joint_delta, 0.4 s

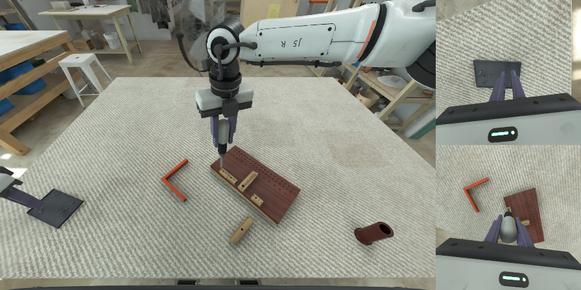R joints 109 11 -105 82 -70 81 47, 477 -15 211, 0 1 -100, 34 -94 0, 34. L joints 44 90 -65 83 -87 70 164, 347 608 44, 1 0 -100, 14 99 0, 16. Torso joints 347. Base. Head 0 48. Camera 149 0 554, 67 0 -74, 0 -100 0

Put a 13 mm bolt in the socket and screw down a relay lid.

R501500501500501501500466 L498495498496496496503500
